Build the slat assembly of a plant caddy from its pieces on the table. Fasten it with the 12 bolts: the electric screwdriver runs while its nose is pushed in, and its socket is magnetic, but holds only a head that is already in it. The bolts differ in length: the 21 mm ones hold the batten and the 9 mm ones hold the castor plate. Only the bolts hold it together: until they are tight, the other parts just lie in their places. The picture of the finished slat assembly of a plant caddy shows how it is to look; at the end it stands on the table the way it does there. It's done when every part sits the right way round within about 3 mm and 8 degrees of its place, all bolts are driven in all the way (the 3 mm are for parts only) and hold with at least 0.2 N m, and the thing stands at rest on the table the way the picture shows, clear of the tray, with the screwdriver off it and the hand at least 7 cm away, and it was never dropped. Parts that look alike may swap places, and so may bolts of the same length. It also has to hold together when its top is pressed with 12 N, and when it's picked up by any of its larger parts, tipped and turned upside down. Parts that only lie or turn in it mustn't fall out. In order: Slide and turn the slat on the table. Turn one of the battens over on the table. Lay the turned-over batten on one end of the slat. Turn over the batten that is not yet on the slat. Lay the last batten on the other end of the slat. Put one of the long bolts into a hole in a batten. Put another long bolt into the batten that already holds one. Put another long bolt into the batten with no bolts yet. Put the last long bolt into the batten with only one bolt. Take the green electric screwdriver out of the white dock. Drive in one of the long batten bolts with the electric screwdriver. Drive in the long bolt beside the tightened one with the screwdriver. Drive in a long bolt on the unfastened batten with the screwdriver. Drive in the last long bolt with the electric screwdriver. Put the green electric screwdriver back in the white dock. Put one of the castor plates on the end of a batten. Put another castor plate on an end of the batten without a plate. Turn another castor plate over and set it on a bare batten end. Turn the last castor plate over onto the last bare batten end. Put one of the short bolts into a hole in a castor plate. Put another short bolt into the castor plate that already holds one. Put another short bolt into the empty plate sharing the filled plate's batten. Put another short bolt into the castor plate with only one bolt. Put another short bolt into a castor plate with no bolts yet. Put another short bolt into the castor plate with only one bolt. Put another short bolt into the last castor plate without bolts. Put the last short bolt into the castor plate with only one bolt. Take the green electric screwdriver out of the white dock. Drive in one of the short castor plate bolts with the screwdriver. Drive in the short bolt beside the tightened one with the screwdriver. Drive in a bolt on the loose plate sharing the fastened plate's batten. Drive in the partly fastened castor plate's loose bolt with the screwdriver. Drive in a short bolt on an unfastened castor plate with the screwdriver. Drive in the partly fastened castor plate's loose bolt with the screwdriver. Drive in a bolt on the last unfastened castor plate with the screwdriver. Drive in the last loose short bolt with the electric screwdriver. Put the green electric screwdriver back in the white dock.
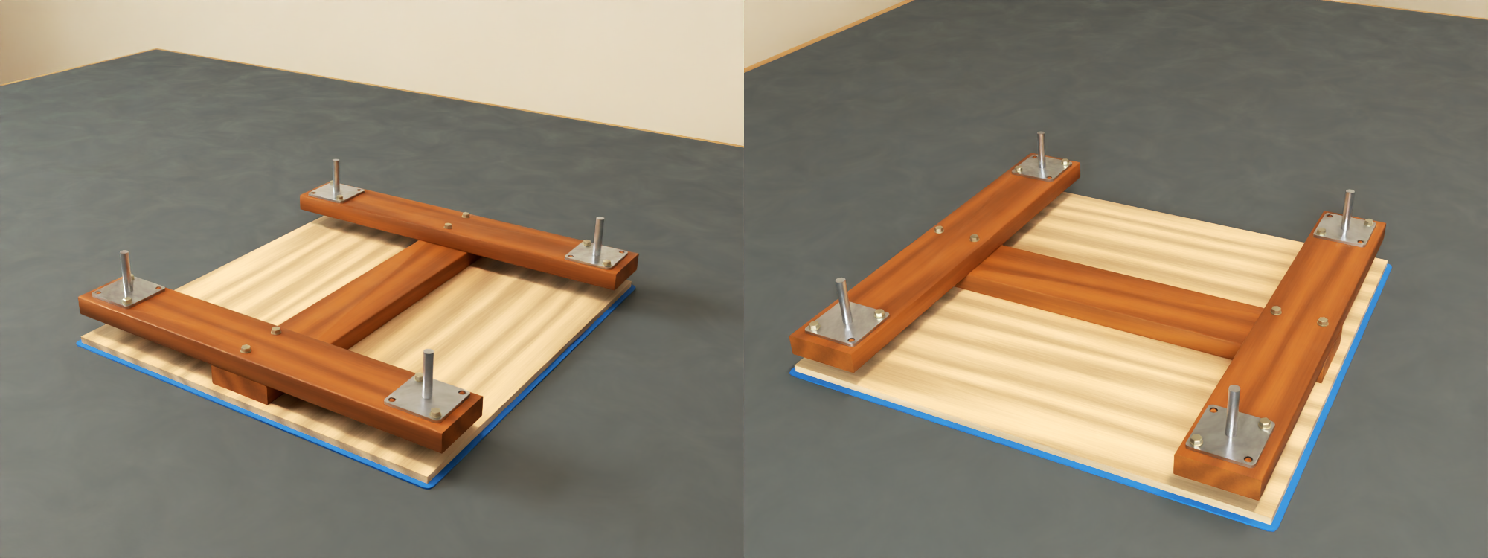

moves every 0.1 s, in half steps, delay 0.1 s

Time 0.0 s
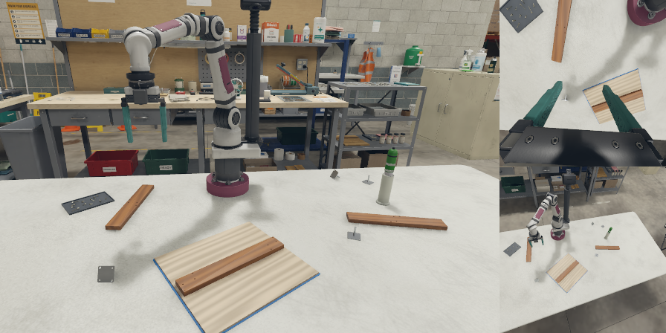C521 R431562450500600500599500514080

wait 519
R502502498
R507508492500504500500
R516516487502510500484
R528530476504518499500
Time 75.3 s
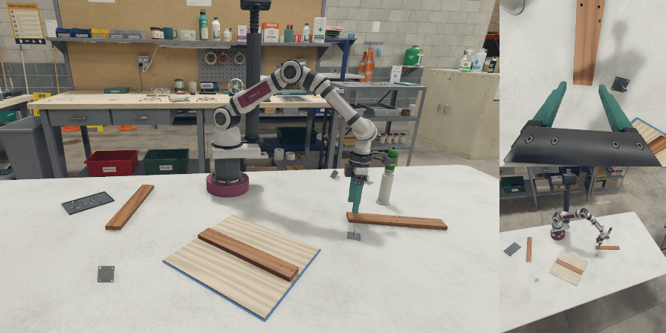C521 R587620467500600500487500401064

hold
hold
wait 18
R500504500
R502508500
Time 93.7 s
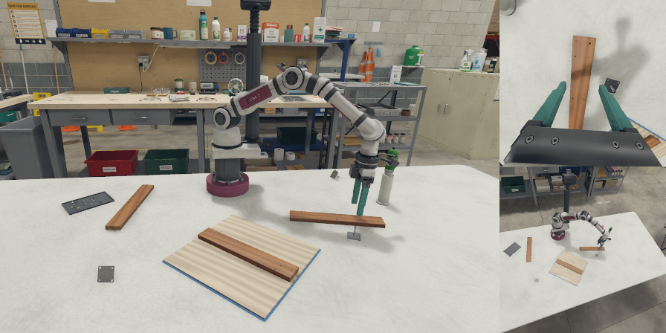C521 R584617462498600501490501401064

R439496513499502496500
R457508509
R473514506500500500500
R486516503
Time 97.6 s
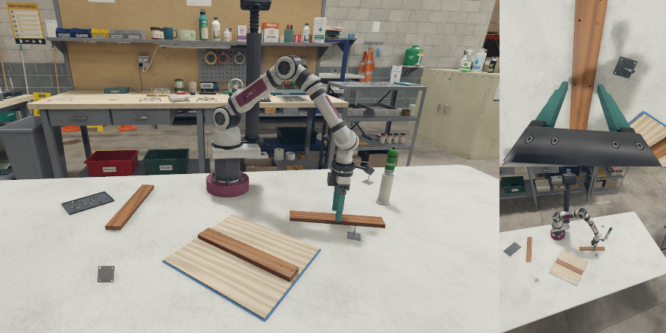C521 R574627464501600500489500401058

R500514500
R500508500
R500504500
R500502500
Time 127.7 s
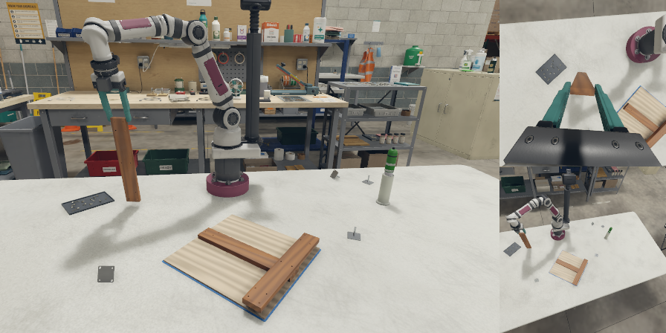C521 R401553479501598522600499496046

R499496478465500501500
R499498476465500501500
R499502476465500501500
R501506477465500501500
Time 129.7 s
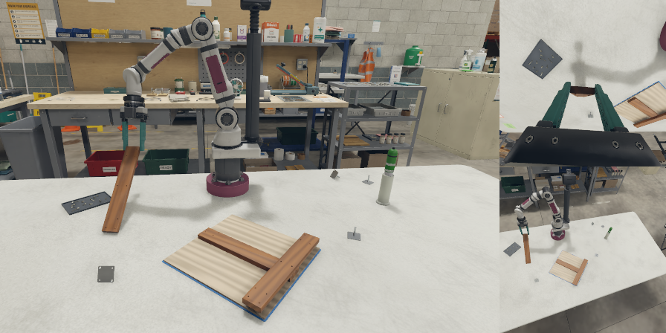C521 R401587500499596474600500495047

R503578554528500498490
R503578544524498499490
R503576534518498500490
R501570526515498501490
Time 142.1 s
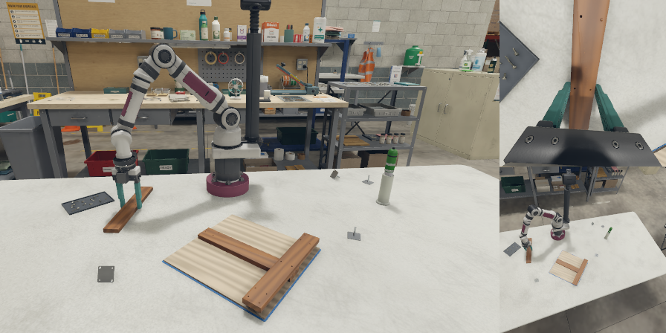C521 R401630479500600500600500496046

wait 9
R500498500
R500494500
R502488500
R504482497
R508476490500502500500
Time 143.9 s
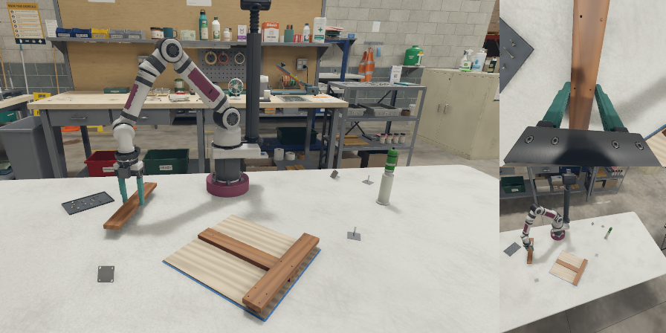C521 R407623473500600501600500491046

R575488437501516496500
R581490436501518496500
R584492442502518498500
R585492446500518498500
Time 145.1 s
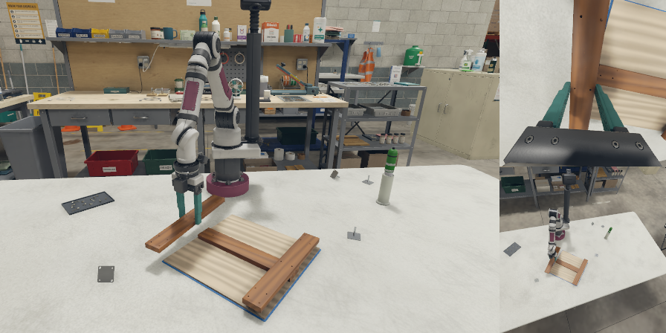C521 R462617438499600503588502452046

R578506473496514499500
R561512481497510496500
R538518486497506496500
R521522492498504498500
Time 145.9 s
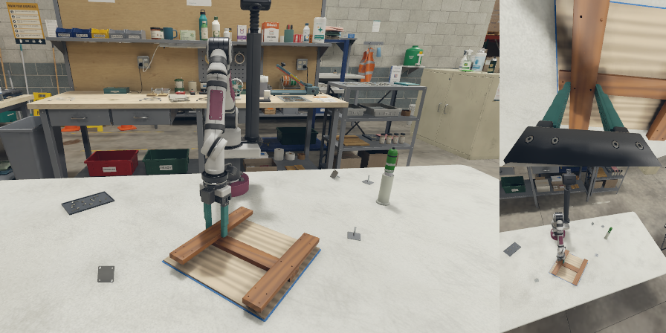C521 R480623432500600500582500443046

hold
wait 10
R495500505
R488500511
R481502514
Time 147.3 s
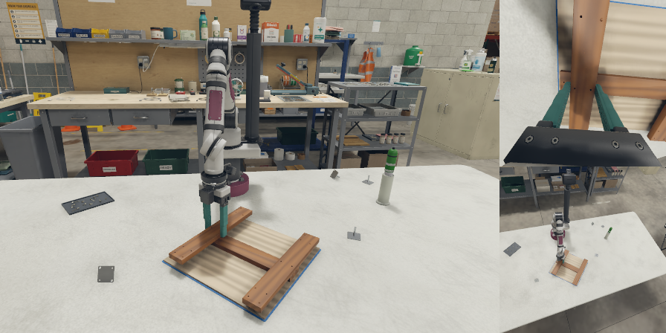C521 R479623432500600500582500443046

R477504517
R481504516
R488504509
R495504503
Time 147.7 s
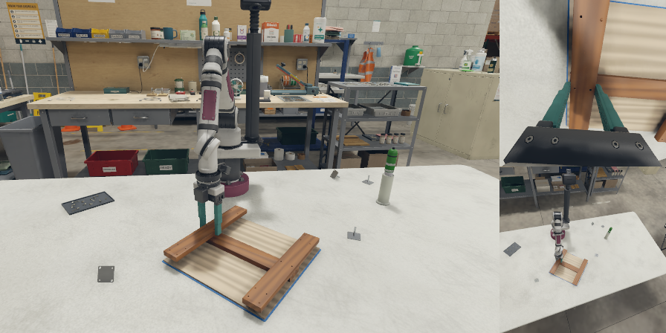C521 R474624436500600500582499443046

R498504502
R500504500
R498504500
R498506500
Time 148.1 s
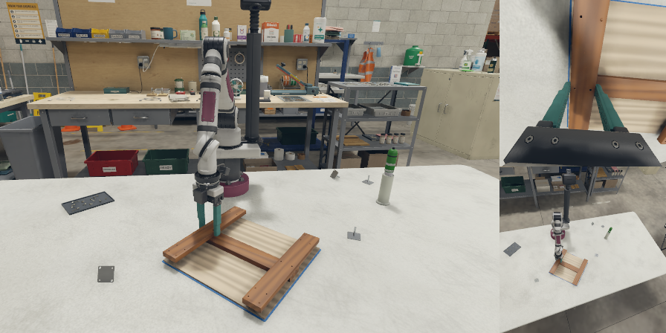C521 R474625436500600500582500443046

R500506500
R500506500
hold
hold
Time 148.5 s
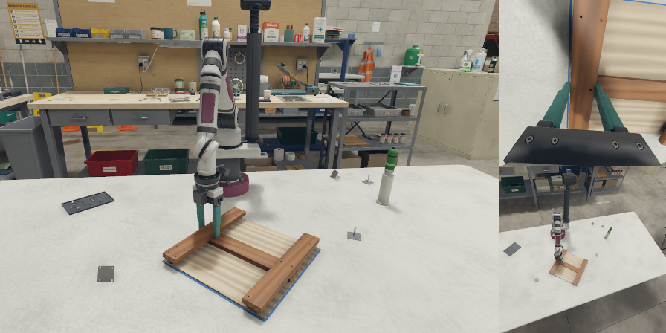C521 R474625436501600500582499443046

R500506500
hold
hold
hold
R500504500
R500502500500500500514
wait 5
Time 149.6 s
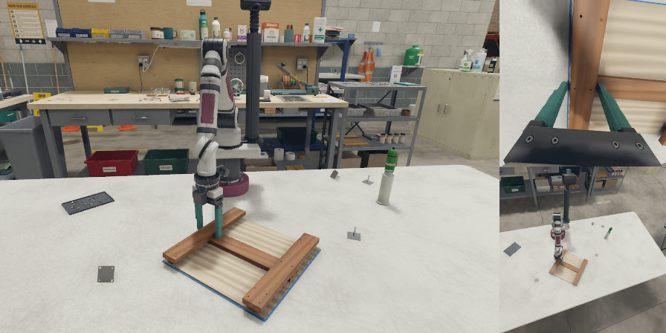C521 R474626436501600500582499443060

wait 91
R500496500
R500492500
R498486500
R498482500
R490480500500506500500
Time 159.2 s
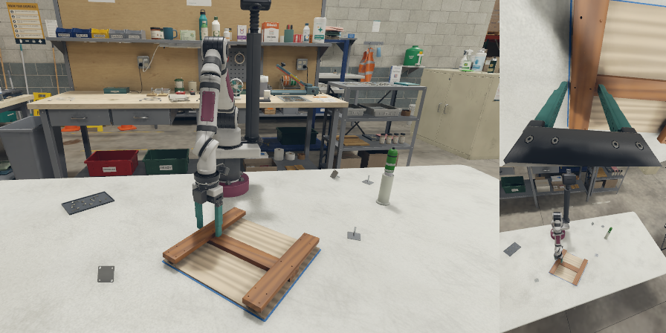C521 R474624436501600500582499443060

R480478500500512502460
R465482501500518502460
R452486504502524502460
R442490508502530502465
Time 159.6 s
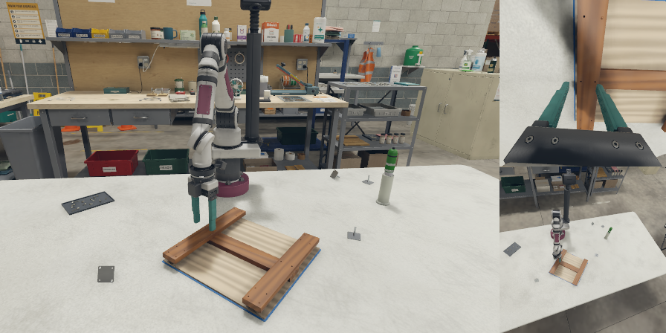C521 R469619436500600500577500437046

R435492513503534504500
R432496518503536504500
R434498524503536504500
R437498530503536504500
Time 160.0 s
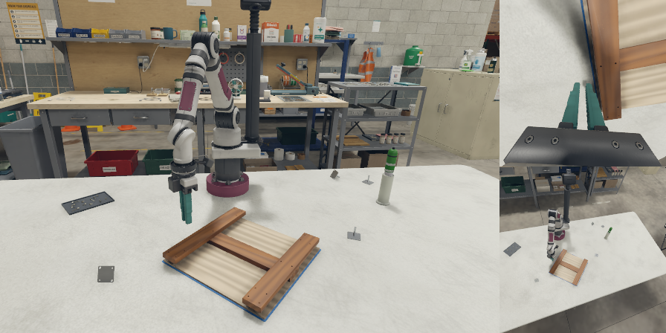C521 R456618439500600502560502420011

R438498533505536503500
R440498537505536505500
R443498542505536505500
R444498544505536503500
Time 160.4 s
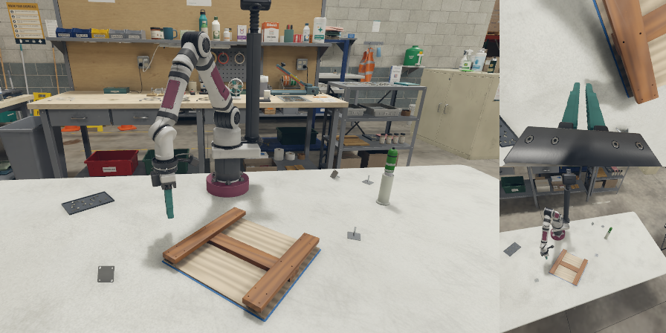C521 R441617447499600505533505406011

R446498544507536503500
R445498542507536503500
R445500540505536505500
R442502535503536505500
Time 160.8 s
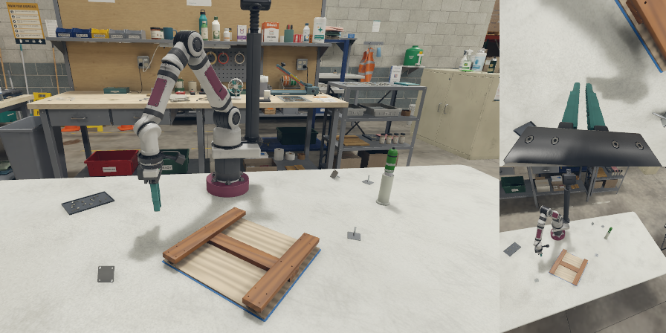C521 R430617455500600508509508401011

R437502532503536505500
R433504532503536505500
R429506531502536508500
R427506532502536508500
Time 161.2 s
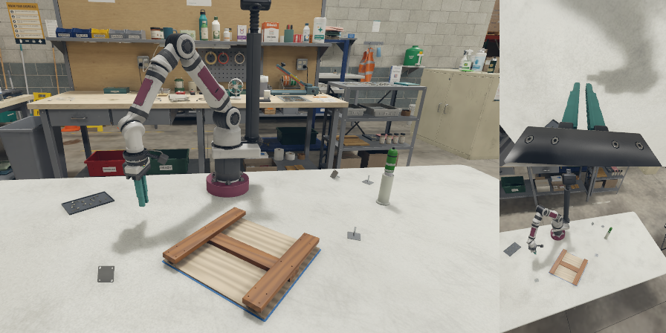C521 R417617462500600510482510402011

R427504532502536508500
R425504534502536508500
R422506537500534510500
R421506541500534510500
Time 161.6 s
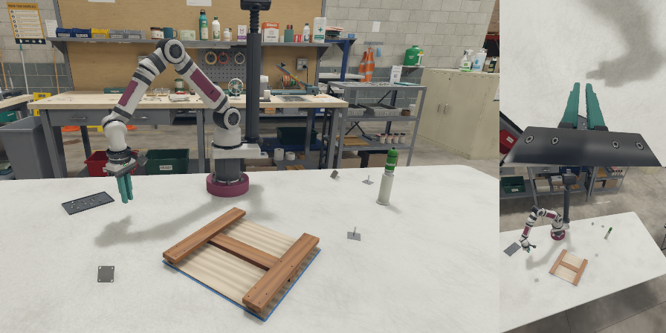C521 R401618469498599511456509411011

R419504543500536510500
R418506546500536510500
R420508547500534510500
R428512548500530510500
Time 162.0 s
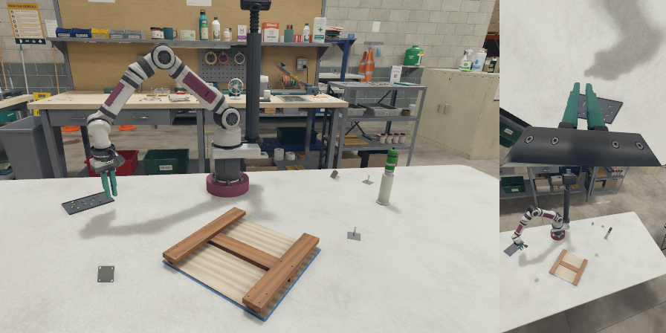C521 R383619479496599511433505426011

R440514543500526510500
R456518534500518508500
R473522520501512506500
R486522509
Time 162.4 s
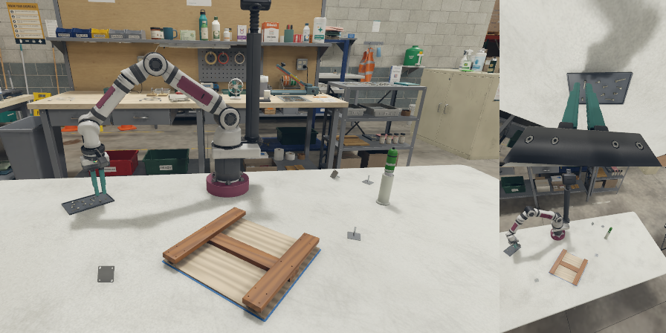C521 R371622488493599512420501440011

R494516501
R498510500
R500504500
hold
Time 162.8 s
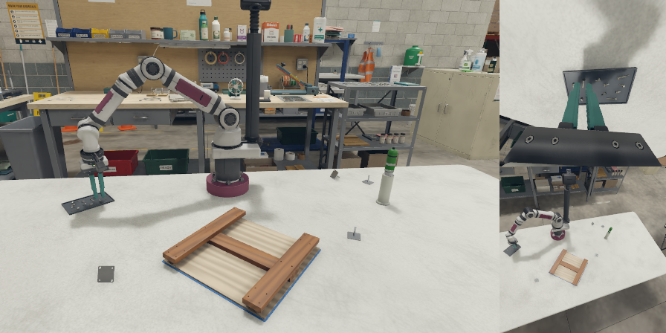C521 R369626489492599513418500442011

hold
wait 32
R502502498
R505504493
R506508489
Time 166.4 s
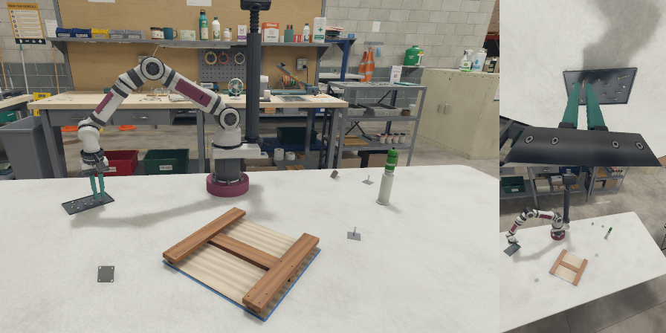C521 R369626489491599513419500442011

R506512489
R504514491
R504514497
R500512500
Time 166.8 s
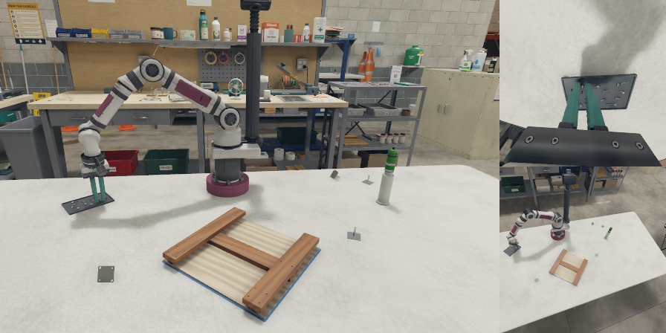C521 R370628486491599513419500442011

R500508500
R500504500
hold
R500504500500500500489
hold
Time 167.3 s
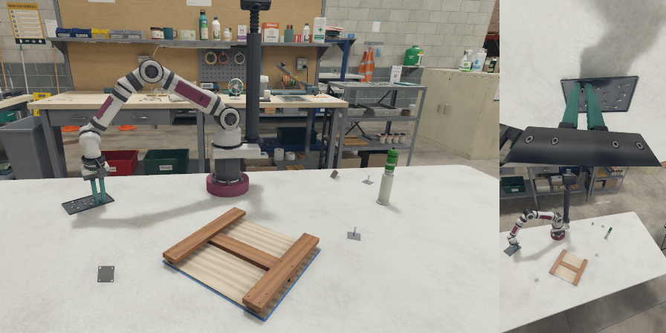C521 R370630486491599513419500442011

hold
hold
hold
hold
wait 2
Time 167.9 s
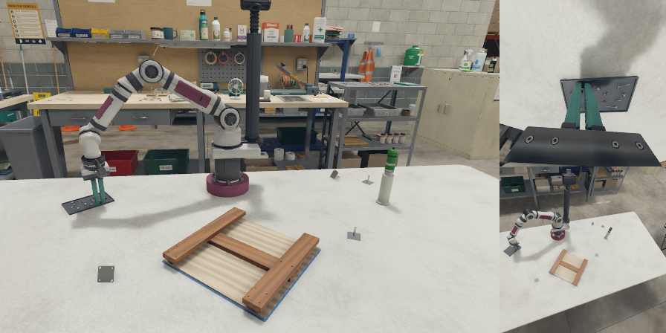C521 R370630486491599513419500442006

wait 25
R500502500
R500500500
R502494500
R505486497
R514480489497500496500
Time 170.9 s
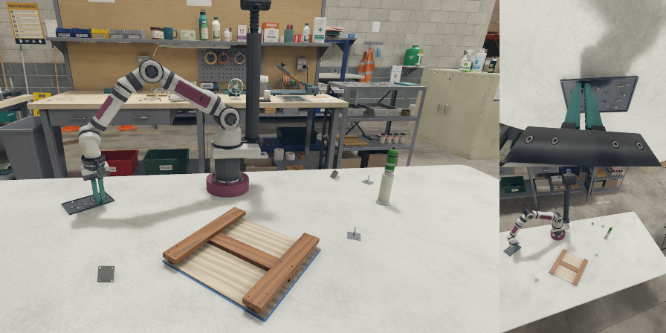C521 R370629486491599513419500442006

R526478476494498493500
R543480460491496488500
R563482448488494482500
R578486441486494481500
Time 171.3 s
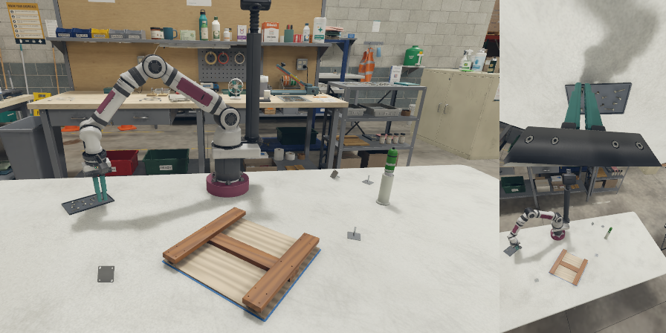C521 R376625481495599509420502441006

R585490439485494477500
R592490440484494475500
R594484443482496473500
R598484449482498471500
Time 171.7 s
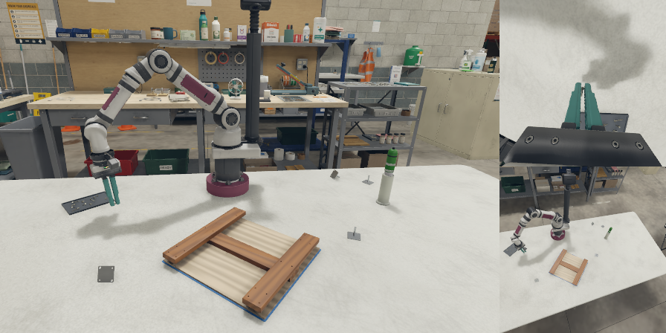C521 R394622468510599499423507436006

R600486452481498469500
R603488456481498469500
R604486458481500469500
R604486458479502468500
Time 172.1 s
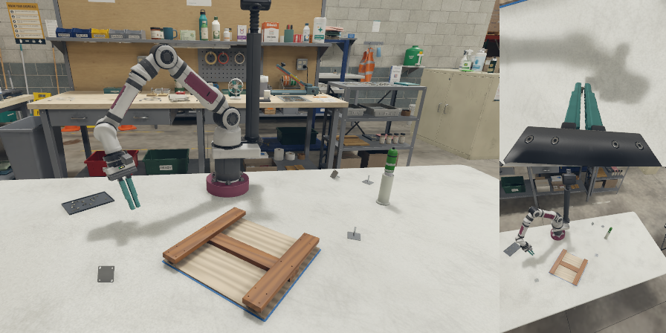C521 R415619458530595487426514434006

R605486456479504466500
R600486452479506466500
R597486447479506468500
R592486444477506470500
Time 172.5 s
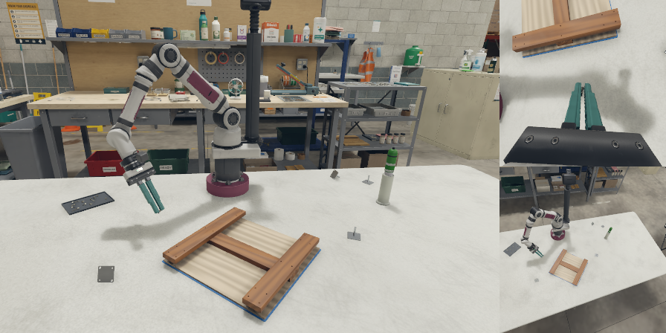C521 R440616447552581471429522433006

R590488442477504470500
R588488441478504472500
R586486441479504476500
R585486439479502480500
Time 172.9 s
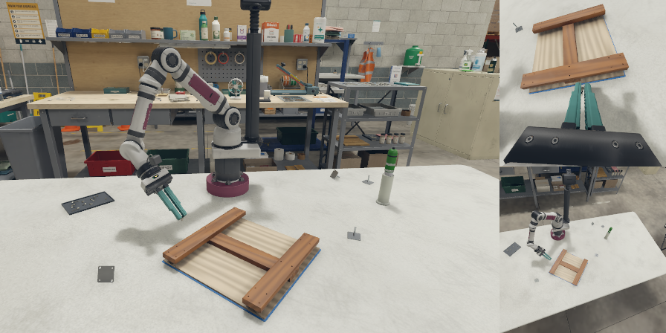C521 R457614436564566460432525432006

R583490440478498484500
R584492442479498486500
R586492443479498488500
R589492445480496492500
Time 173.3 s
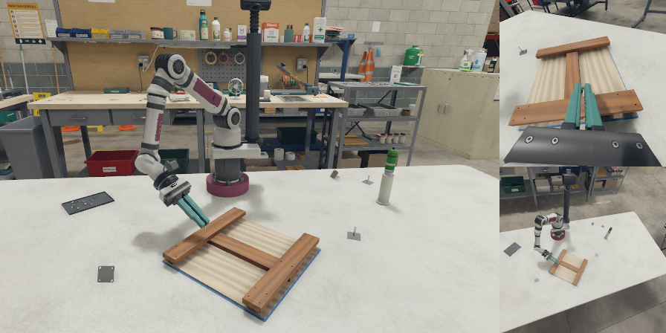C521 R475612423572551453435523427006

R591494444480494494500
R591496446480494494500
R590498451478494494500
R590498453478494494500
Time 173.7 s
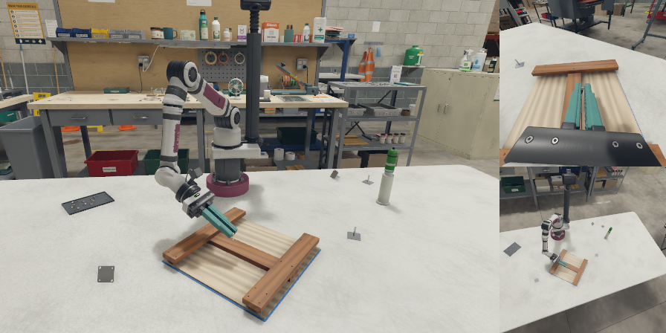C521 R495610411576541450440516422006

R593496456481494496500
R592496460481494496500
R587500467481494496500
R575506476483496497500
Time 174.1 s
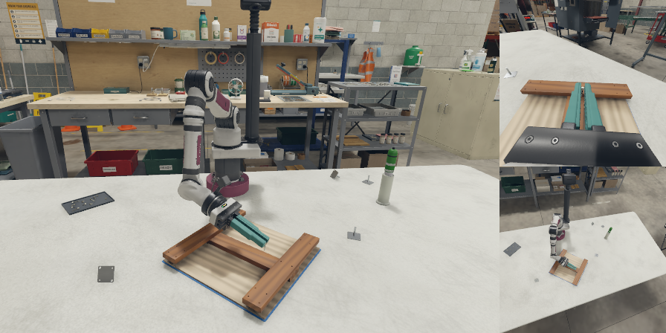C521 R515610402580531449445506417006

R558512484487498499500
R539518490491498498500
R520522496
R506520499
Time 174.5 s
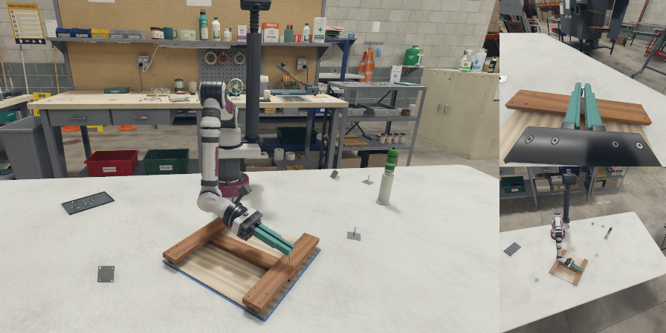C521 R528612398582525448447499415006

R500514498
R500508498
hold
hold
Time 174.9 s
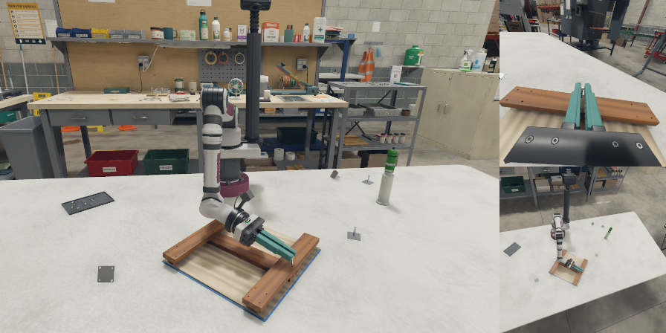C521 R529615397582524448447498415006

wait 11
R500502500
R500506500
R498508500
R498506500
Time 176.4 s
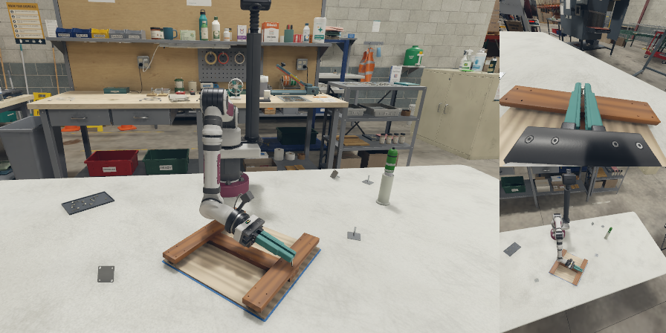C521 R529616397582524448447498415006

R500504500
hold
hold
hold
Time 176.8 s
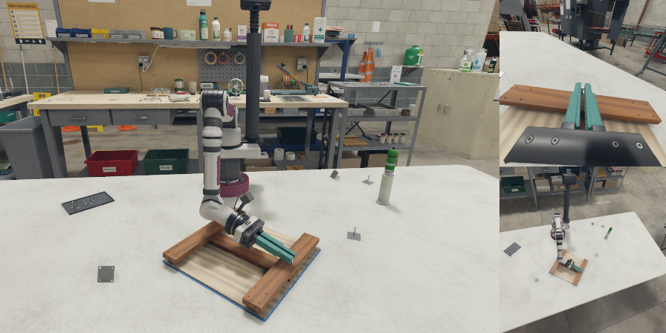C521 R529617397582524448447498415006

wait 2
R498502500
R498504500
R498506500
R498508500
R498510500
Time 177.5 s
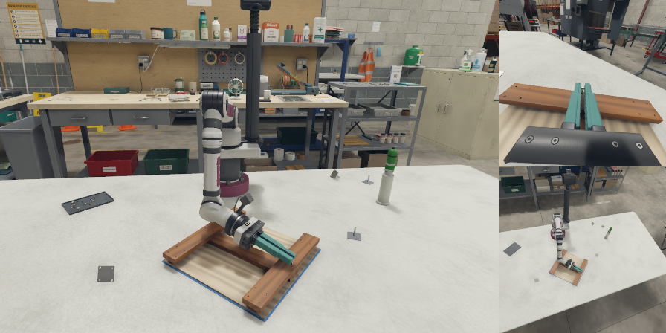C521 R529618397582524448447499415006

R498510500
hold
R498504500
hold
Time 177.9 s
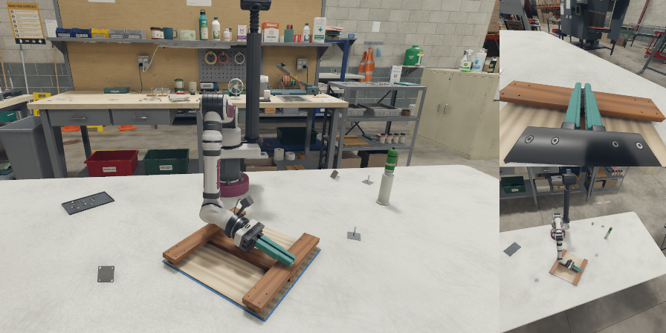C521 R529619397582524448447498415006

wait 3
R498500500500500500514
R498500500500500500504
hold
hold
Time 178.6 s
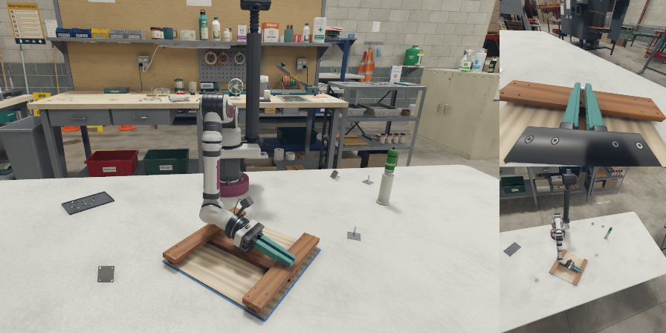C521 R529620397582524448447498415012

hold
hold
hold
hold
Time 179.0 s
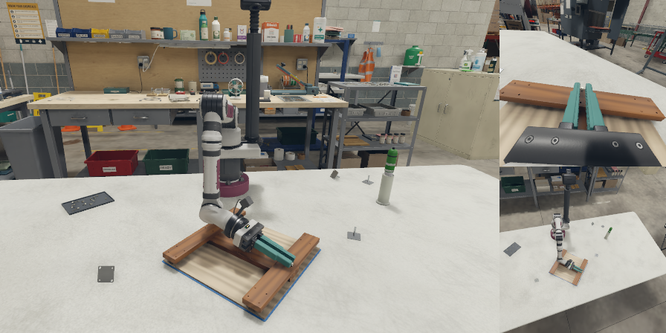C521 R529620397582524448447498415010

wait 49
R498498500
R496494501
R495490503
R483488506504502499500
R467488509508504498500
